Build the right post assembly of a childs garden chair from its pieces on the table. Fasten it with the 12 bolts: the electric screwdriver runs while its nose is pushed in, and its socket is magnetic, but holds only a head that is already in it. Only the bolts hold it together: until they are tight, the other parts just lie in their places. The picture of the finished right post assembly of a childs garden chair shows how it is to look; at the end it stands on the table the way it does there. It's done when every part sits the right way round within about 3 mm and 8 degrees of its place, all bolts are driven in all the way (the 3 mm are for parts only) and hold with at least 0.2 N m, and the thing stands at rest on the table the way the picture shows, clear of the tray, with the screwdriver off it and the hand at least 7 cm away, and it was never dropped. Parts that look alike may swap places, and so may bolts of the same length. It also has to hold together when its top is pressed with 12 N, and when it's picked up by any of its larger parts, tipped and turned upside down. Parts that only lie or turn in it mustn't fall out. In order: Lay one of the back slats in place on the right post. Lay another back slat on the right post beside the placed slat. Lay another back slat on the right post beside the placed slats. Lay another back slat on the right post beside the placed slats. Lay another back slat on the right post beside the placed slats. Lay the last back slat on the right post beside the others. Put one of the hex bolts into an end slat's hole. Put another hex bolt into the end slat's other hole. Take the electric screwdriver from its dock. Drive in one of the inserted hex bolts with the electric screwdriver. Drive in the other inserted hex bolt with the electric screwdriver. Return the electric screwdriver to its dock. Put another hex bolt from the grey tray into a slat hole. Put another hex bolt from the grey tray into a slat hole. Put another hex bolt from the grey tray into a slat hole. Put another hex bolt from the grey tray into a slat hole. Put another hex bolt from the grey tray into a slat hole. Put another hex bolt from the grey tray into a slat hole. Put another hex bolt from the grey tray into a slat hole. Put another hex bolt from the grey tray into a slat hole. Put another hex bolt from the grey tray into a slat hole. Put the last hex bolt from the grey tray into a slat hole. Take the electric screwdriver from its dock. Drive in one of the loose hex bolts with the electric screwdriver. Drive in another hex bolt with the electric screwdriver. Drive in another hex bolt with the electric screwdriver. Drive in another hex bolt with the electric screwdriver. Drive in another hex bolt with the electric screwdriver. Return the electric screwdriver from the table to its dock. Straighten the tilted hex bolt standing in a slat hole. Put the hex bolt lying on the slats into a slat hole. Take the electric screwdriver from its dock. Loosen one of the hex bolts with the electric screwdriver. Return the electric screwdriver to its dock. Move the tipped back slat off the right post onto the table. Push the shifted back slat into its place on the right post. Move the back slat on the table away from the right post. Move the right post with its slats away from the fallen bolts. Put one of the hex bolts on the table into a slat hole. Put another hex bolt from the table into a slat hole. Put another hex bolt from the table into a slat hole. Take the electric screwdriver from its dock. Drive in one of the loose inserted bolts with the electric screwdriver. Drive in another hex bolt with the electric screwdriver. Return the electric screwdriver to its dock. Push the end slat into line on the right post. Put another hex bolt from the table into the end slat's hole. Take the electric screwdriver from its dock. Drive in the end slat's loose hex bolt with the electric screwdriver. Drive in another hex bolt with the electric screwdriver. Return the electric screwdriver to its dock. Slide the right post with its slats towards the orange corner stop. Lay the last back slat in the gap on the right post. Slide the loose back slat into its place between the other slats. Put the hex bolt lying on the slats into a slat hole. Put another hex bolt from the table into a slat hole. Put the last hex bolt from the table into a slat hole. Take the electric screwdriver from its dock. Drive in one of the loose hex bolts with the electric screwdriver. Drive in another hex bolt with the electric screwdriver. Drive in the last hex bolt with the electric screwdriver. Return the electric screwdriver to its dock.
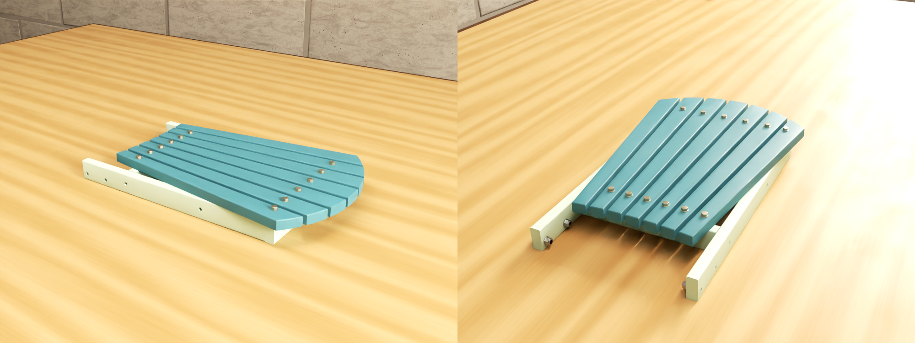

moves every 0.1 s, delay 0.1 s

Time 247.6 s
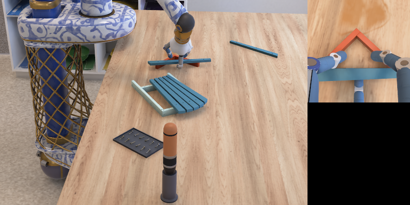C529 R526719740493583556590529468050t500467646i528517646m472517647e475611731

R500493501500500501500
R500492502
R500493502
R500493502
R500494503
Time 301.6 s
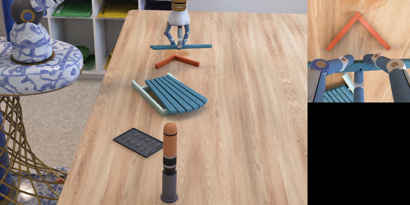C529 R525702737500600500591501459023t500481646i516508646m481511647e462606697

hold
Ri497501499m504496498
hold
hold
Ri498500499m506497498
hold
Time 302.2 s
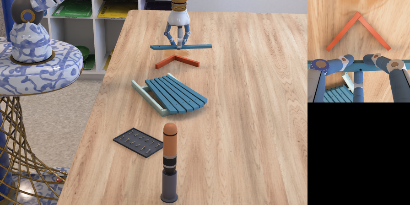C529 R525701737500600500591501459023t500481646i516508646m480511647e462606697

hold
Rm505497498
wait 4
R500499501
R501499503
hold
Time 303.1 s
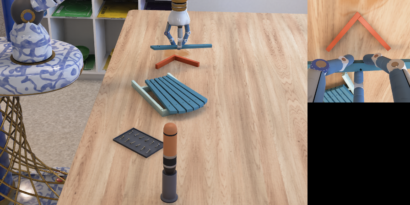C529 R525701737500600500591501459023t500481646i516508645m481511647e462606697

R500500502
hold
hold
Rm505496498
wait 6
Ri497501499
hold
hold
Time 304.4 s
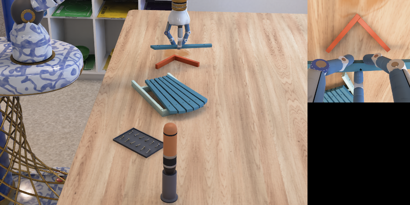C529 R525701738500600500591501459023t500481646i516508645m480511647e462606698

hold
Ri498500500m506497498
hold
Ri498500499
Rm505497498
hold
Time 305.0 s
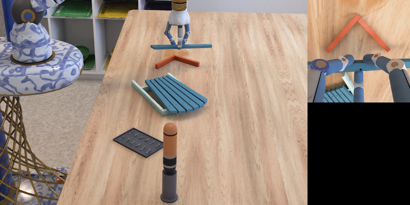C529 R525701738500600500591501459023t500481646i516508646m481511647e462606698

R500503500
R501510499
R501518499
R501522500
R500523500
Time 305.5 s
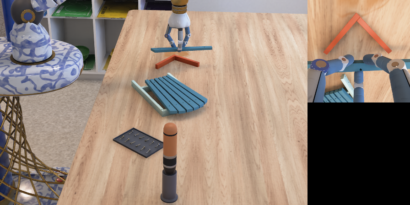C529 R526707738499600500591501459023t500481646i516508645m481511647e464610698

R501521500m505496498
R501518499
R500516499
R500513499
R500509500
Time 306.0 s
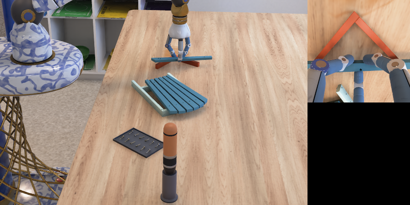C529 R526716738499600500591501459023t500481646i516508645m480511647e466614699

R500506500t500501500i499500500m503498499
R500502501t500501500i499500500m501500500
Rt500499500i501501500m499501500
R500501501t500498500i502501500m499501500
Rt500497500i503502500m498501500
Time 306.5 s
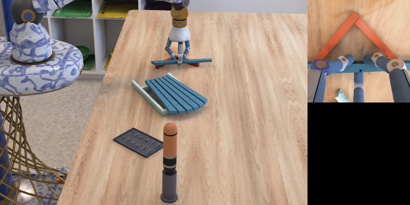C529 R526719738500600500591501459024t500481646i516508645m479512647e466616700

Rt500497500i503502500m498501500
Rt500495500i504503501m497502500
Rt500495500m499501499
Ri503503501
hold
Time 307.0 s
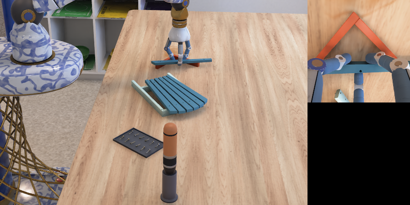C529 R526719738500600500591501459035t500474646i521511646m477513647e466616700

hold
R499498499503500501500t500495500i505503500m496502500
R499495499510500501500
R500493498515500501500t500496500i504503500m496502500
R501494497518500501500t500497500i503502500m497502500
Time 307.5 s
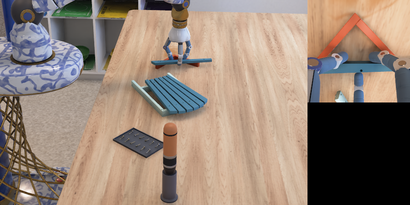C529 R526718738498600509591505459044t500469647i526515646m474515646e467615697

R501498497520500501500
R500501495520500501500
R500503495520500502500
R500504496519500502500
R501505498517500501500
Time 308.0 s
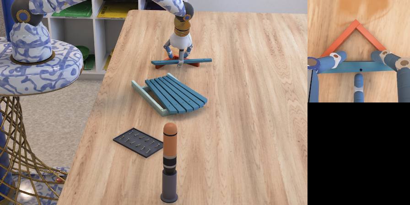C529 R526718737494590543590523464050t500467647i528516646m472517646e471618674

R500504500514500501500
R500503503510500501500
R500502506505500500500
R499500508
R499499507
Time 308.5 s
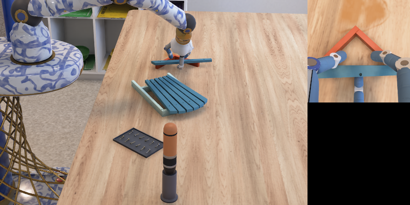C529 R526719739493583556590529468050t500467647i528516646m472517646e472624667

R499497504
R500495502
R499493502
R499492502
R500492502
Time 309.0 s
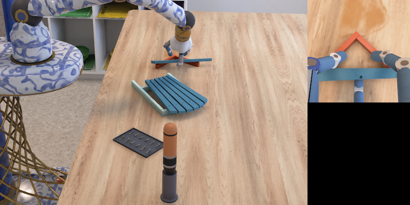C529 R526717741493583556590529468050t500467647i528516646m471517646e472623668

R500493502
R500494503
R500494503
R500496504
R500498504
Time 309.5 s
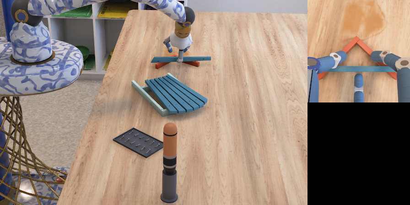C529 R526713743493583556590529468050t500467647i528516646m471517646e471620669

R500501503
R500505501
R500508499
R500510499
R500509499
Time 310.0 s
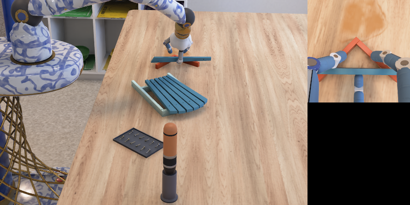C529 R526716743493583556590529468050t500467647i528516646m471517646e472622670

R500509502
R499507504
R499503506e501505500
R500500506
R500499505
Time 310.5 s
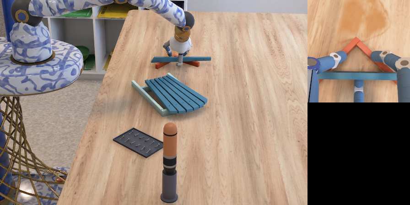C529 R525719745493583556590529468050t500467647i528516646m471517646e473625670

R499497504
R500495502
R500494501
R500494501
R500494501
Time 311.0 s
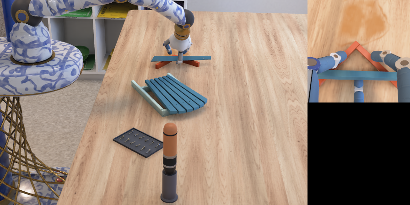C529 R525717746493583556590529468050t500467647i528516646m471517646e472624671

R500494501499500500500
R499493500496500500500
R499491500492500500500
R499488501488500499500
R500485503484500499500
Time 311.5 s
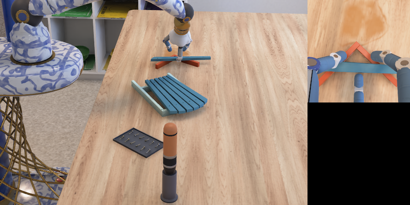C529 R525714746493587549590526466050t500467647i528516646m471517646e471620674

R500486503485500499500
R500492502491500499500
hold
hold
hold
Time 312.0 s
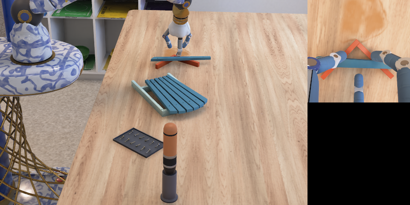C529 R525710747495594535591518462050t500467647i528516646m471517646e468613684

hold
R500499500
hold
hold
R500500500
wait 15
R500499500t500498500i502501500m498501500
R501493500497500500500
R502485499493500500500
R503478499490500499500
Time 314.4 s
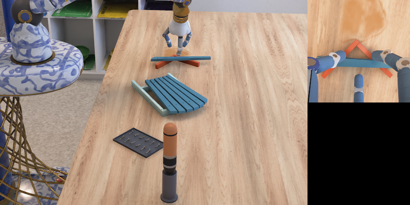C529 R526707746496595530591516462053t500465647i530517646m470518647e467611687

R504474499488499499500
R504472499487499499500
R503473499488499499500
R503475499489500499500
R503478499490500500500
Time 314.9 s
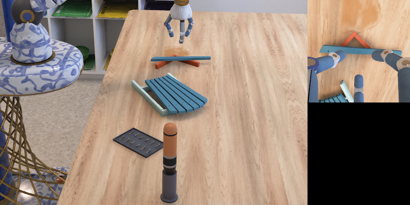C529 R528693745498599511592506460054t500465647i530517646m469518647e463607697

R503483500491499500500
R502486500493499500500
R501491500496500500500
hold
R500500499499500500500
